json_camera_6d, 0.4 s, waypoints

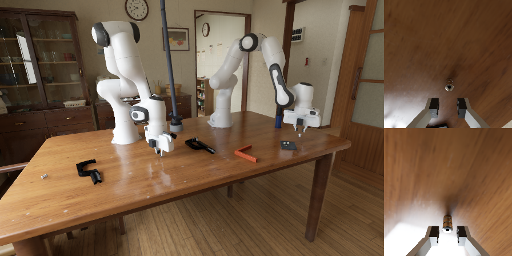R -165 127 1044, 2 95 30, 69 20 -70, 26. L 675 9 1259, 7 93 35, 80 16 -58, 26. Camera 1218, -3 -95 -30
{"right": {"position": [-0.165, 0.127, 1.044], "rotation": [0.727, -0.222, 0.650, 0.686, 0.204, -0.698], "gripper": 0.026}, "left": {"position": [0.675, 0.009, 1.259], "rotation": [0.598, -0.321, 0.735, 0.799, 0.160, -0.580], "gripper": 0.026}}

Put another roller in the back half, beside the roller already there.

{"right": {"position": [-0.165, 0.127, 1.044], "rotation": [0.727, -0.222, 0.650, 0.686, 0.203, -0.698], "gripper": 0.000}, "left": {"position": [0.675, 0.009, 1.259], "rotation": [0.597, -0.320, 0.735, 0.799, 0.160, -0.580], "gripper": 0.026}}
